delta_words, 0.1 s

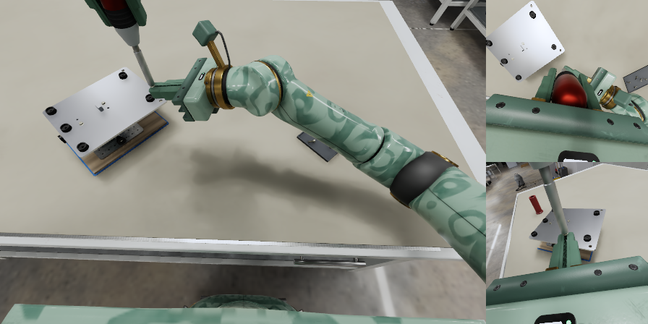R -158 298 332, -92 28 27, 28 0 96, 3. L -168 167 339, -1 96 28, 100 0 2, 36. Base. Camera 454, 0 86 51, 100 0 0

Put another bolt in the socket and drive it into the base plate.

R up 1 tipaway 0 close 3 L right 0 cw 10 close 36 B500500500
